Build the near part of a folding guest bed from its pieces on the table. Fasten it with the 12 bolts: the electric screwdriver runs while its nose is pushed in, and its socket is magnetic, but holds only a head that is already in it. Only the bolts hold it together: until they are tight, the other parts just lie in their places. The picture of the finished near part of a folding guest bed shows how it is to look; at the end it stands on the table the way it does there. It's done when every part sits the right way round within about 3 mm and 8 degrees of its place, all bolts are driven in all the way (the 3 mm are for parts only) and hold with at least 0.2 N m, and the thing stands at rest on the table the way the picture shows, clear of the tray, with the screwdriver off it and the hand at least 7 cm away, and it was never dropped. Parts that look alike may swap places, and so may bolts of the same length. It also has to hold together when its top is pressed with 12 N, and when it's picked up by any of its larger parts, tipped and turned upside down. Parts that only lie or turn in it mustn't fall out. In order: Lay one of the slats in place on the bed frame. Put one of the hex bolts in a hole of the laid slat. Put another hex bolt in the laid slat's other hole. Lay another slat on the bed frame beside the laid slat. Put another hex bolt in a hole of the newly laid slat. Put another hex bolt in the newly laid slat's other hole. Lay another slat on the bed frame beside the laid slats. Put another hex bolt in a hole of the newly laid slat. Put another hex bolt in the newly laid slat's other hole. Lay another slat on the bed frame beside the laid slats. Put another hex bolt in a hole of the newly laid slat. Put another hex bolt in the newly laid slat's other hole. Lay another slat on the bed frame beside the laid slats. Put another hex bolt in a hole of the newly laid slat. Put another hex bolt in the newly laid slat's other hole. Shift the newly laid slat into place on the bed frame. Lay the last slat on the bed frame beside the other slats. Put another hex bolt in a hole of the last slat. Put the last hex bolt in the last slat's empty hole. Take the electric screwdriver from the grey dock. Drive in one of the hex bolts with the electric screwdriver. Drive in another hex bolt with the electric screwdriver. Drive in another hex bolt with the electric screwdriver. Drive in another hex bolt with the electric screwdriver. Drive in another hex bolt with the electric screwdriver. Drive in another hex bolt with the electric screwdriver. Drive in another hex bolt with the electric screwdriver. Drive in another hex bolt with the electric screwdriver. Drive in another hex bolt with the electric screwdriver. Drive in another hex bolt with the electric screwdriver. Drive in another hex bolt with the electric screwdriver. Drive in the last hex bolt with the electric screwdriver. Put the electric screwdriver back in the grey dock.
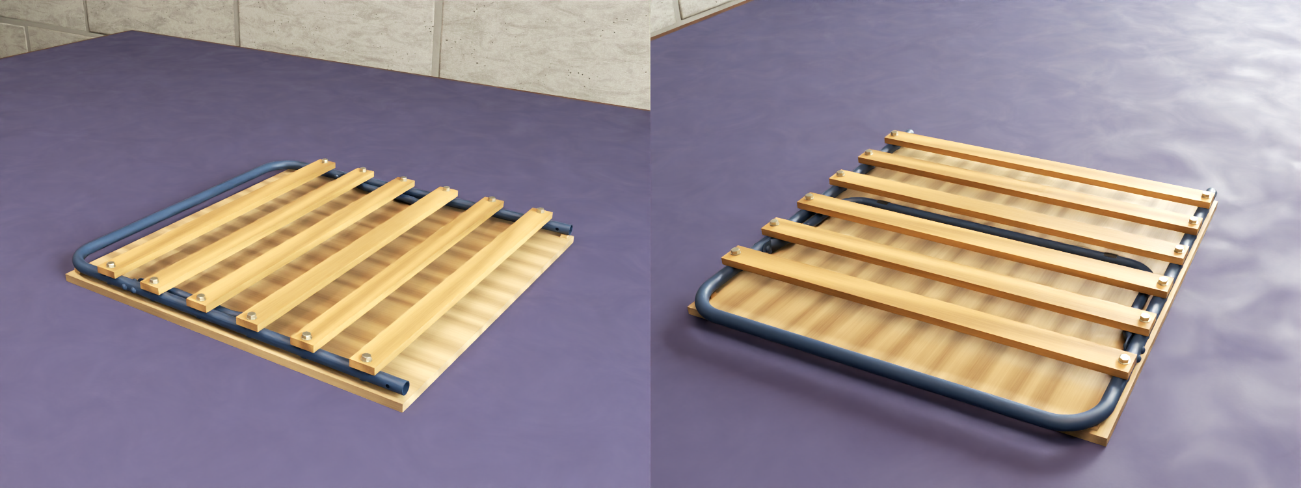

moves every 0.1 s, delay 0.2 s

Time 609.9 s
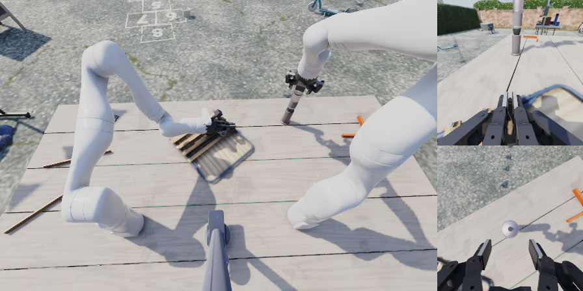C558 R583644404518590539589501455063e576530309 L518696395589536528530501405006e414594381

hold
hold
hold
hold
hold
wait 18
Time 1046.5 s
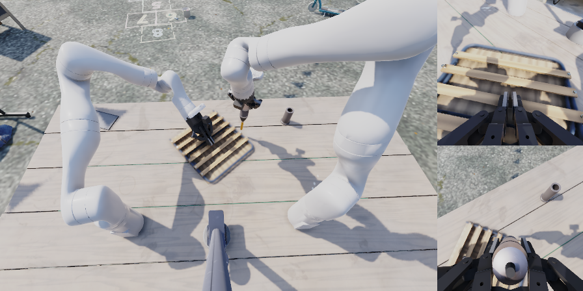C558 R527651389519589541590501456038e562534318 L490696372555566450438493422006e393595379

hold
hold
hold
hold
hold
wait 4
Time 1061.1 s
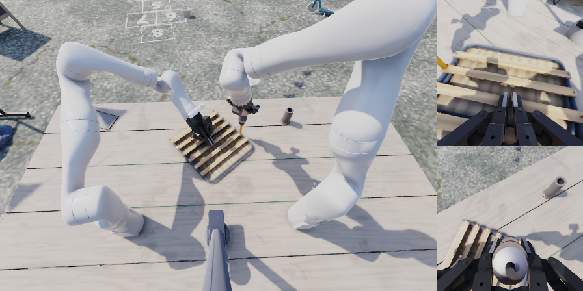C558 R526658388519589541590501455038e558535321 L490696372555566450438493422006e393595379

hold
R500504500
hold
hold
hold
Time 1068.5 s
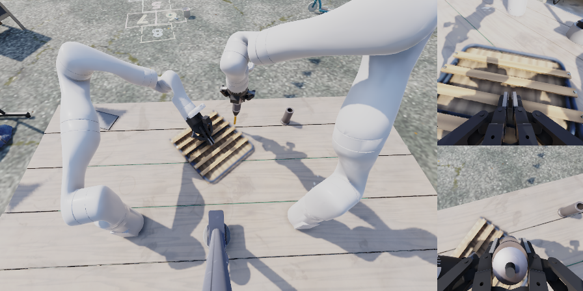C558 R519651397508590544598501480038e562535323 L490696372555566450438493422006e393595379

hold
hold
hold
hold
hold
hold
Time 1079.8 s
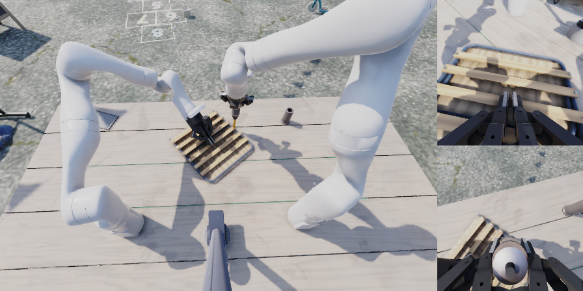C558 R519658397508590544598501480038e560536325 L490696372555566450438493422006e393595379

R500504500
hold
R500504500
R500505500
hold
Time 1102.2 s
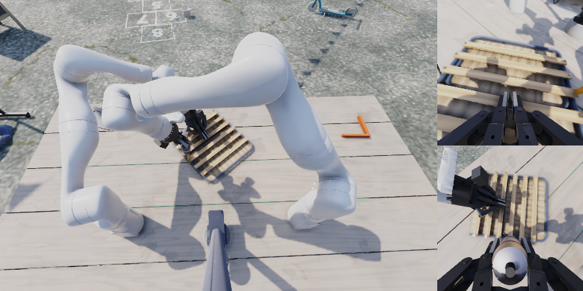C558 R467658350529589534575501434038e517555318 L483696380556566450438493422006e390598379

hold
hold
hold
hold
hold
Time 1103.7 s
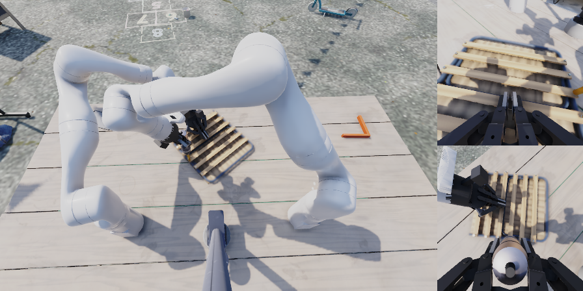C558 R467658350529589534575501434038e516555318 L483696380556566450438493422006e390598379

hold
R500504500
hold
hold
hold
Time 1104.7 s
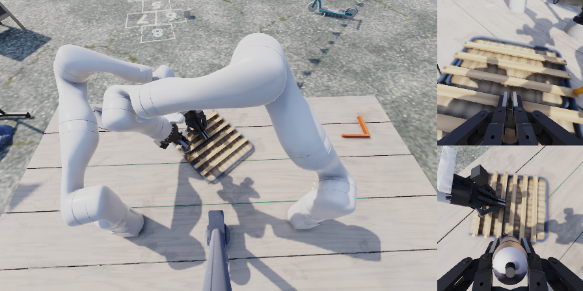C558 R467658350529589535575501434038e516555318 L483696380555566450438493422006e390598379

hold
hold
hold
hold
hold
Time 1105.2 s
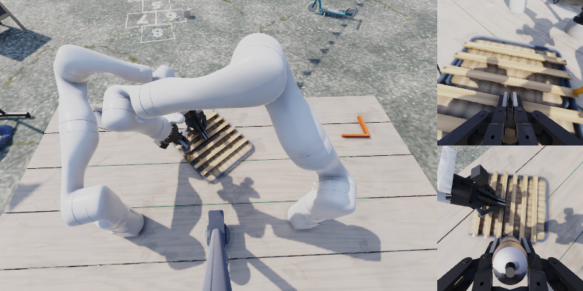C558 R467658350529589535575501434038e516555318 L483696380555566450438493422006e390598379

hold
hold
hold
hold
hold
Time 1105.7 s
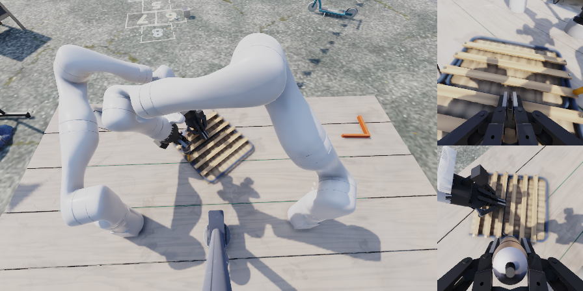C558 R467658350529589535575501434038e516555318 L483696380556566450438493422006e390598379

hold
hold
hold
hold
hold
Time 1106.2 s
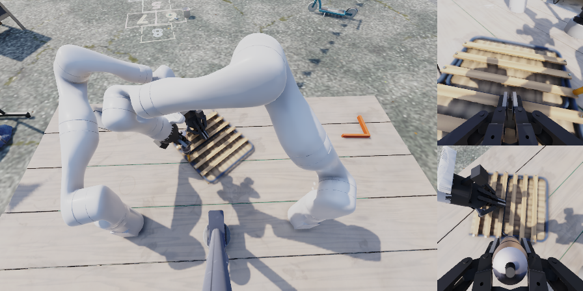C558 R467658350529589535575501434038e516555318 L483696380556566450438493422006e390598379

hold
hold
hold
hold
hold
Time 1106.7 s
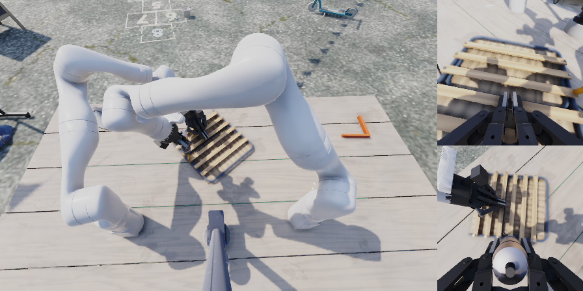C558 R467658350529589535575501434038e516555318 L483696380556566450438493422006e390598379

hold
hold
hold
hold
hold
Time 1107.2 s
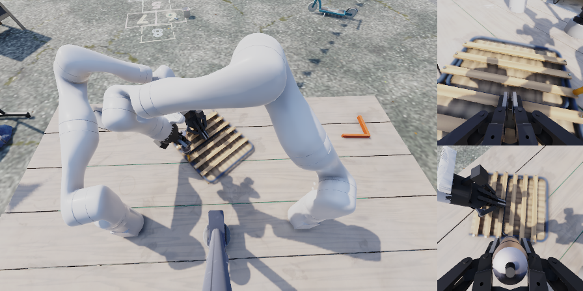C558 R467658350529589535575501434038e516555318 L483696380556566450438493422006e390598379

hold
hold
hold
R500501500
R500498500
R500495500
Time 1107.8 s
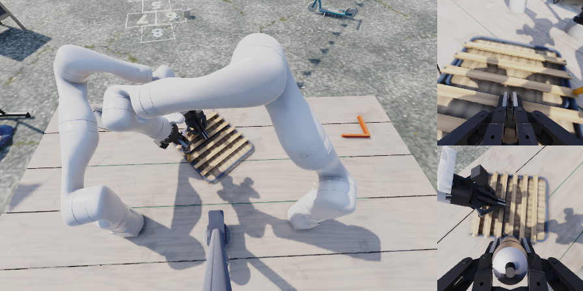C558 R467658350529589535575501434038e516555318 L483696380556566450438493422006e390598379

R500494500
R500490500
R499485501
R496482506500496500500
R492482513500491500500
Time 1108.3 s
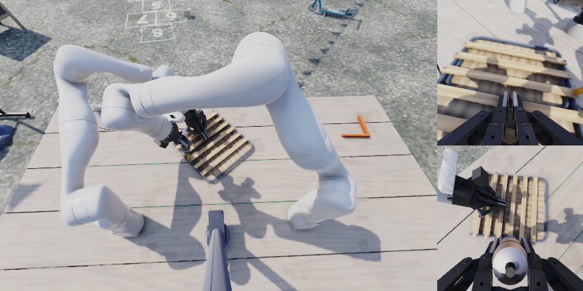C558 R467655350529589534575501434038e517554318 L483696380556566450438493422006e390598379

R487482517500487500500
R485486518500486500500
R487495515500488500500
R490502513500491500500
R494506508500494500500
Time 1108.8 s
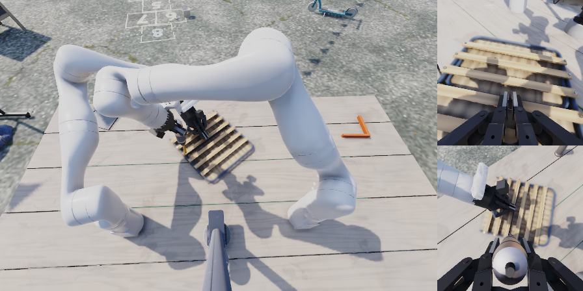C558 R461648357522589539586501449038e519553320 L483696380556566450438493422006e390598379

R497507503
R499505499
hold
hold
R500498500
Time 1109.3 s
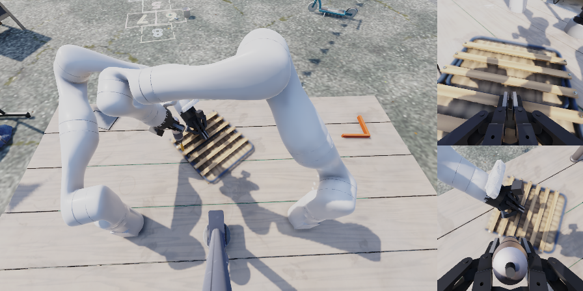C558 R459651360520589540589501455038e518554321 L483696380556566450438493422006e390598379

hold
hold
hold
hold
hold
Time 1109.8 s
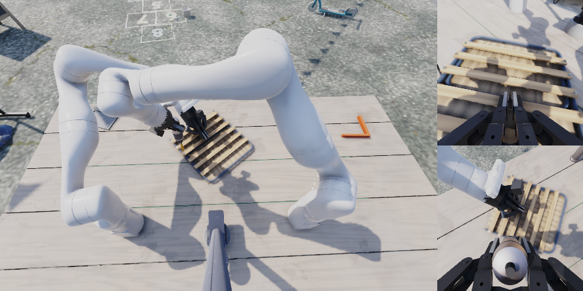C558 R459651360519589540589501455038e518554321 L483696380556566450438493422006e390598379

hold
hold
hold
hold
hold
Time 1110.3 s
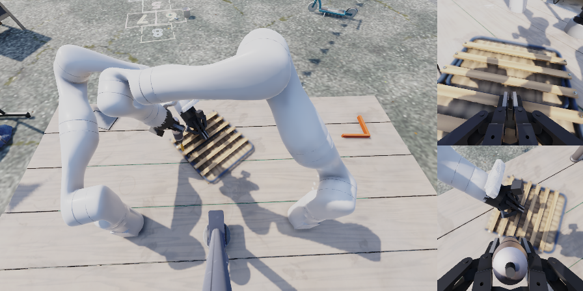C558 R459651360519589540589501455038e518554321 L483696380556566450438493422006e390598379

hold
hold
hold
hold
hold
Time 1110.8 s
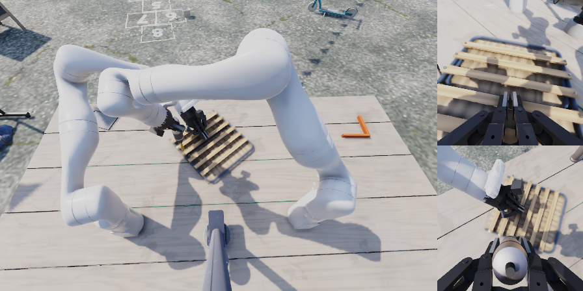C558 R459651360520589540589501455038e518554321 L483696380556566450438493422006e390598379

hold
hold
hold
hold
hold
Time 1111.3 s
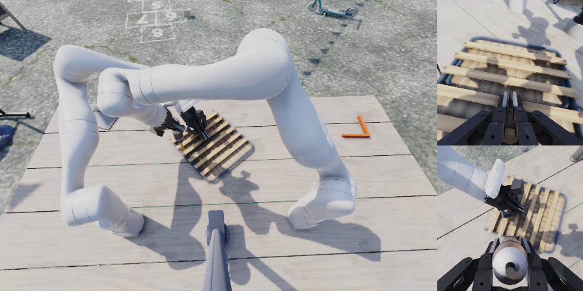C558 R459651360520589540589501455038e518554321 L483696380556566450438493422006e390598379

hold
hold
hold
hold
hold
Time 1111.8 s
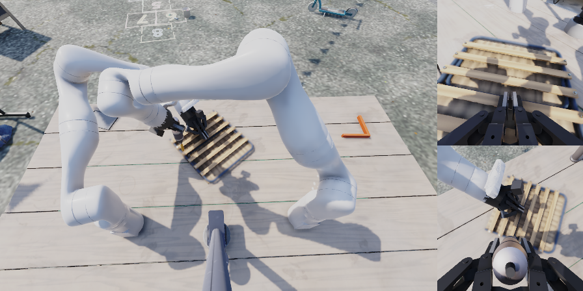C558 R459651360520589540589501455038e518554321 L483696380556566450438493422006e390598379

hold
hold
hold
hold
hold
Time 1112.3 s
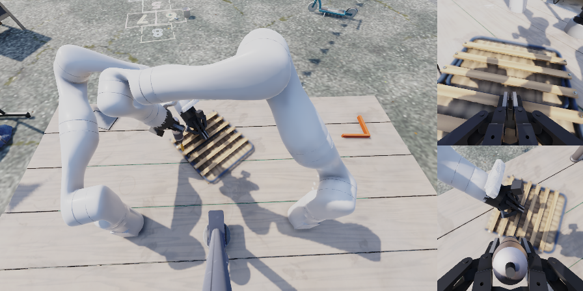C558 R459651360520589540589501455038e518554321 L483696380556566450438493422006e390598379

hold
hold
hold
hold
hold
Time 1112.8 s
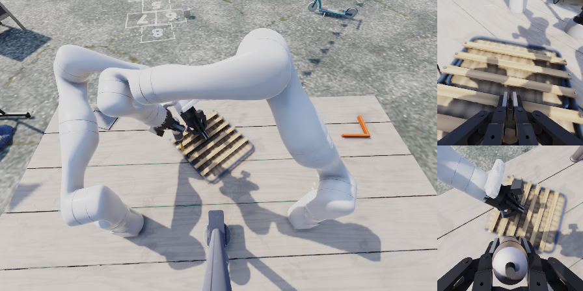C558 R459651360520589540589501455038e518554321 L483696380556566450438493422006e390598379

hold
hold
hold
hold
hold
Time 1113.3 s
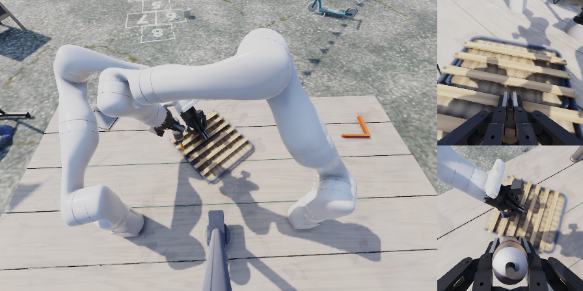C558 R459651360520589540589501455038e518554321 L483696380556566450438493422006e390598379

hold
hold
hold
hold
hold
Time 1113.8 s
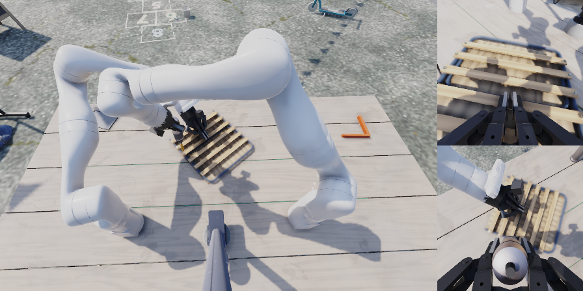C558 R459651360520589540589501455038e518554321 L483696380556566450438493422006e390598379

hold
hold
hold
hold
hold
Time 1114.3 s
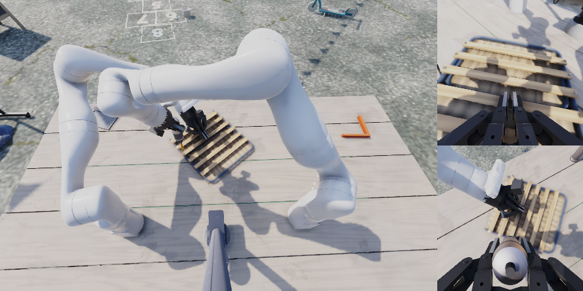C558 R459651360520589540589501455038e518554321 L483696380556566450438493422006e390598379

hold
R500501499
R500505497
R500508496 L499505500
R499508497
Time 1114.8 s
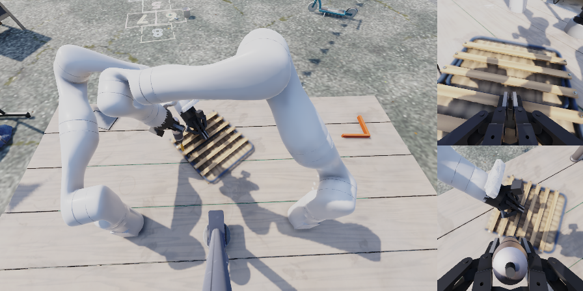C558 R459651359519589540589501455038e518554321 L483696380556566450438493422006e390598379

R499505500
R501504501
hold
R501501501
R500500500
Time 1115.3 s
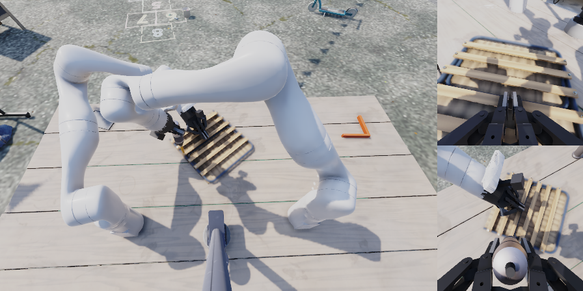C558 R459655359520589540589501455038e517555321 L483696380555566450438493422006e390598379

R501501501
hold
R502501501
hold
R502503500
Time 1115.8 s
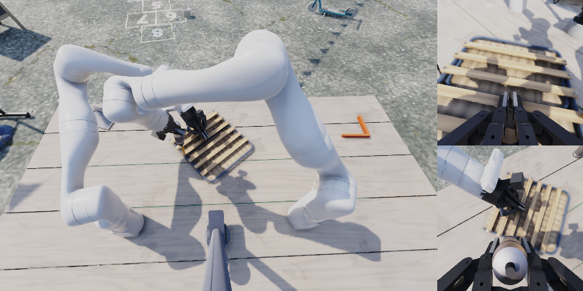C558 R460656359519590540589501455038e518555321 L483696380555566450438493422006e390598379

R501504500
R500504499
hold
R499504499
R499502500
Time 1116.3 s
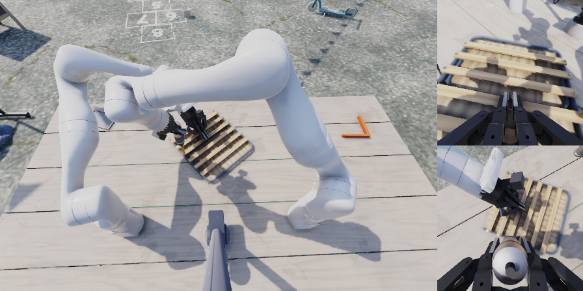C558 R460656359519590540589501455038e518555321 L483696380555566450438493422006e390598379

R499499499
R499498499
R498499498
L499504500
R498499498 L499502500
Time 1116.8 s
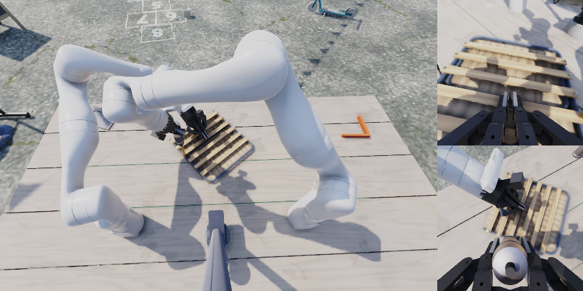C558 R459656359520589540589501455038e517556321 L483696380555566450438493422006e390598379

L499501499
R499499497 L500499500
R500500499 L500499500
R501501500
R501501502499500501500
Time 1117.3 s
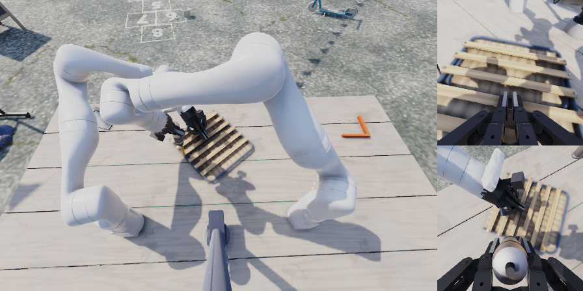C558 R459656358520589541589501455038e517555320 L483696380555567450438493422007e390597378

R499502502
R497502501
R497502498
R499501497
R501501497
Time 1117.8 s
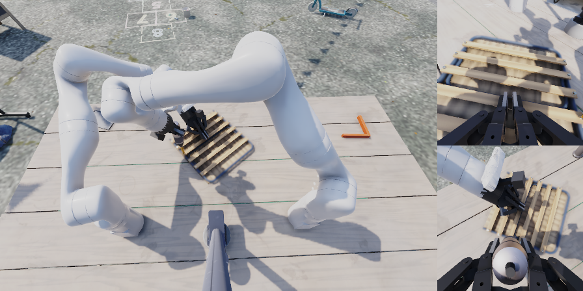C558 R459656359520589540589500455038e516556321 L483696380555567450438492422007e390597378

R503501500
R503502502
R501501503
R498501503
R496501501
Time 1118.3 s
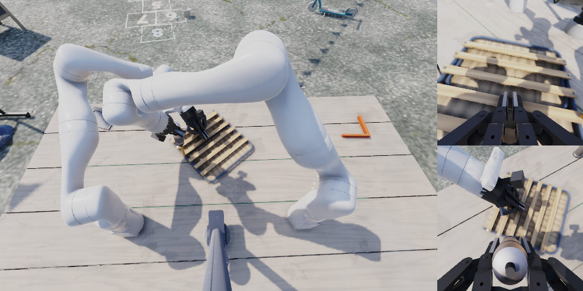C558 R460656358519589541590501456038e518555321 L483696380555567450438493422007e390597378

R496501498
R498501497
R500501499
hold
hold
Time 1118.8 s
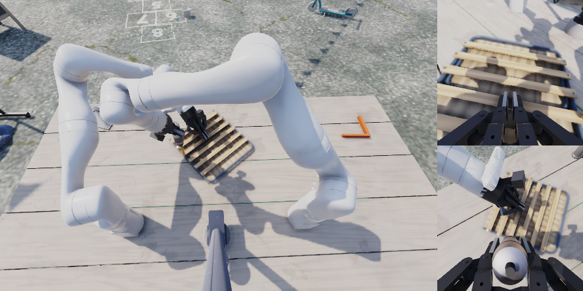C558 R459656358520589541590500455038e516556321 L483696380555567450438493422007e390597378

hold
hold
hold
hold
hold
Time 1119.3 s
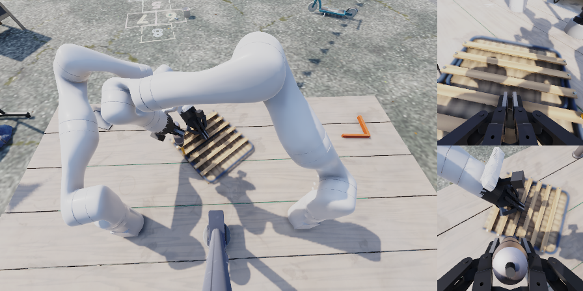C558 R459656358520589541589500455038e517556321 L483696380555567450438493422007e390597378

hold
hold
hold
hold
hold
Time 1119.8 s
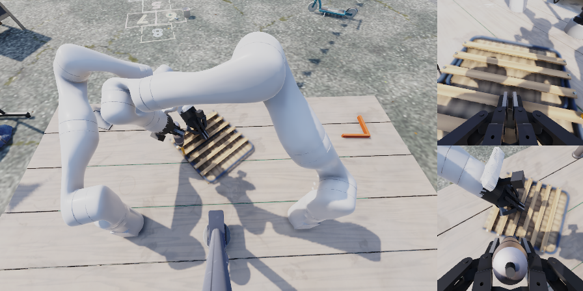C558 R459656358520589541589500455038e517556321 L483696380555567450438493422007e390597378

hold
hold
R499502500
R499504500
R499505500
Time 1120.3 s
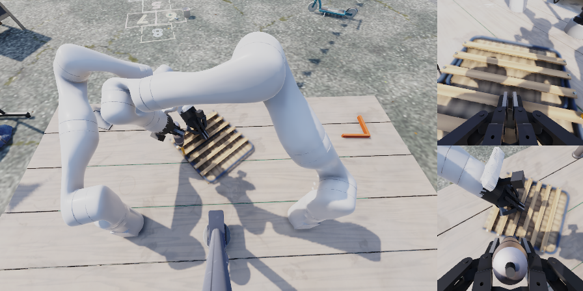C558 R459656358520589541589500455038e517556321 L483696380555567450438493422007e390597378

R499505500
R499505501
hold
R499505500
hold
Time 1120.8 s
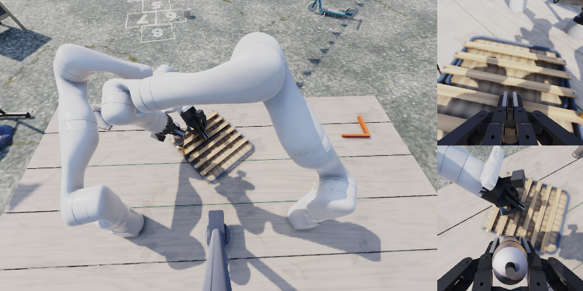C558 R459657359520589540589500455038e516556321 L483696380555567450438493422007e390597378

hold
R499505500
hold
hold
hold
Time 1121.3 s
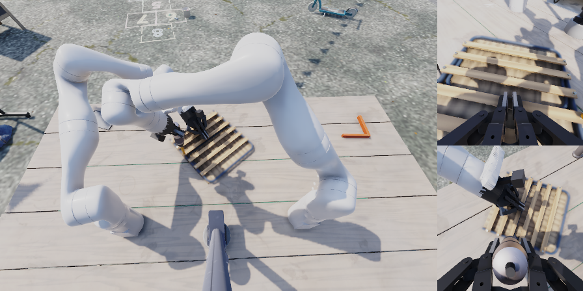C558 R459657358520589540589500455038e516556321 L483696380555567450438493422007e390597378

R499506500
hold
hold
L500502500
L499503500
L499505500
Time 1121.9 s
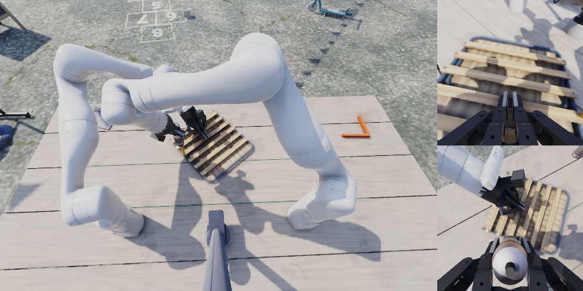C558 R459657358520589540589500455038e516556321 L483696380555567450438493422007e390597378

L498506500
hold
R500506500
hold
hold
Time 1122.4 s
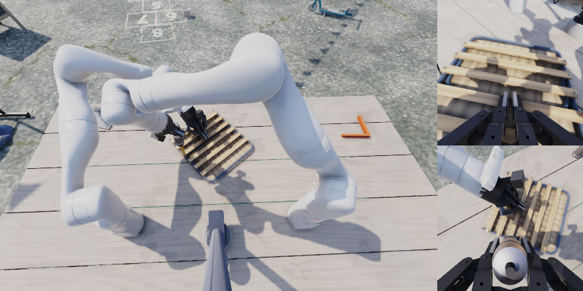C558 R459657359520589541589500455038e516556321 L483696380555566450438493422007e390597379

hold
R499507500
hold
hold
hold
hold
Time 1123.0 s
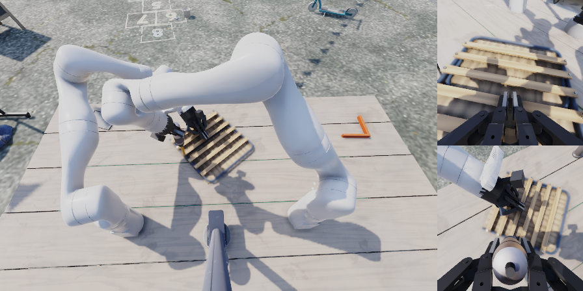C558 R459657359520589541589500455038e516556321 L483696380556566450438493422007e390598379

hold
hold
hold
R500508500
hold
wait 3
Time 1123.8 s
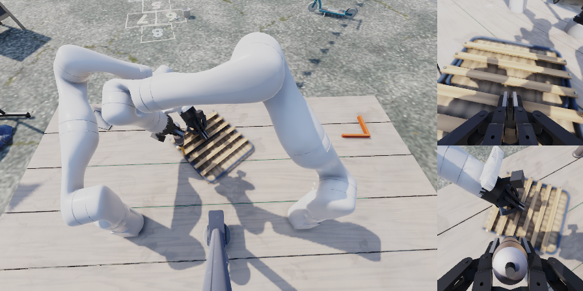C558 R459657358520589541589500455038e516556321 L483696380556566450438493422007e389598379

hold
hold
hold
R499509500
hold
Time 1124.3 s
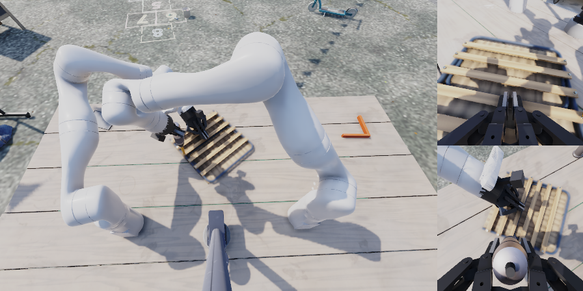C558 R459657358520589541589500455038e516556321 L483696380556566450438493422007e389598379

hold
R500509500
hold
hold
hold
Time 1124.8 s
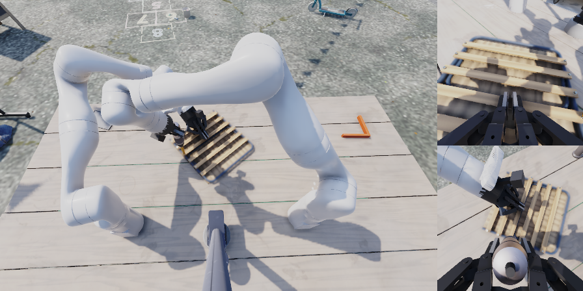C558 R459657359520589541589500455038e516556321 L483696380556566450438493422007e389598379

hold
hold
hold
hold
hold
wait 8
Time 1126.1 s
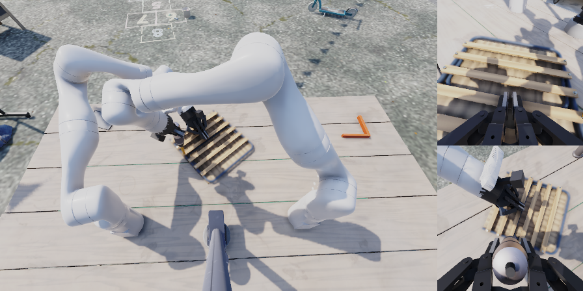C558 R459657359520589541589500455038e516556321 L483696380556566450438493422007e389598379

hold
hold
hold
hold
hold
hold
